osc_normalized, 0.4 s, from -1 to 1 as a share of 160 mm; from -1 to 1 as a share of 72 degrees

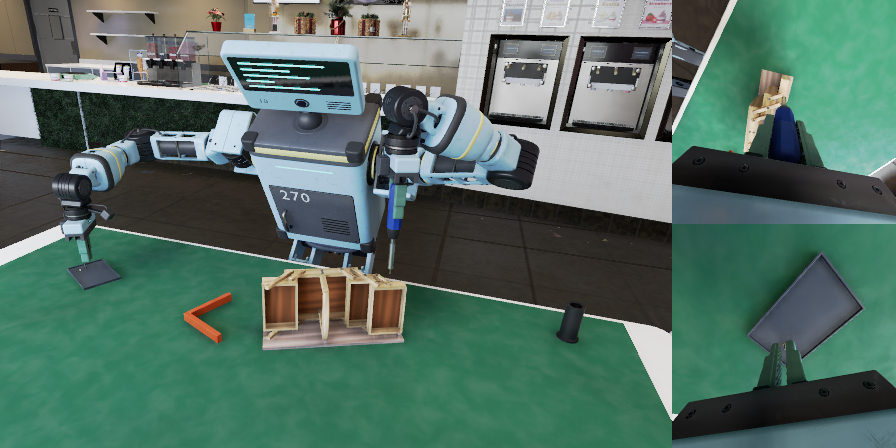R 415 -567 803, -1 0 -100, 87 48 -1, 8. L 424 303 1074, 0 0 -100, 90 43 0, 28. Base. Camera 1278 437 1386, -89 -27 -38, -31 95 3

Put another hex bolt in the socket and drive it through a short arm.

[0.070, -0.038, -0.025, -0.001, 0.001, -0.039, 1.00, 0.000, 0.000, 0.000, 0.000, 0.000, 0.000, 0.99, 0.000, 0.000, 0.000]
